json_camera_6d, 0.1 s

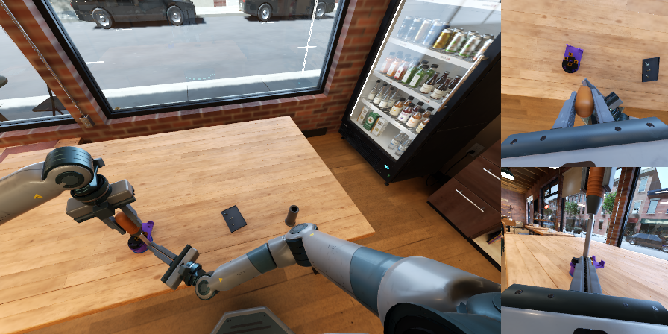R -361 293 684, -88 -33 33, 47 -64 61, 3. L -367 180 568, 1 69 73, 87 -36 34, 34. Base. Camera 779, 0 -69 -73
{"right": {"position": [-0.361, 0.293, 0.684], "rotation": [-0.007, -0.692, -0.722, 0.470, -0.640, 0.609], "gripper": 0.003}, "left": {"position": [-0.367, 0.180, 0.568], "rotation": [-0.493, -0.630, 0.600, 0.870, -0.361, 0.335], "gripper": 0.034}, "base": [0.000, 0.000, 0.000]}

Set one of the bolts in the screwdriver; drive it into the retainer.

{"right": {"position": [-0.361, 0.292, 0.681], "rotation": [0.004, -0.687, -0.726, 0.469, -0.640, 0.608], "gripper": 0.000}, "left": {"position": [-0.368, 0.180, 0.567], "rotation": [-0.493, -0.635, 0.595, 0.870, -0.361, 0.335], "gripper": 0.024}, "base": [0.000, 0.000, 0.000]}
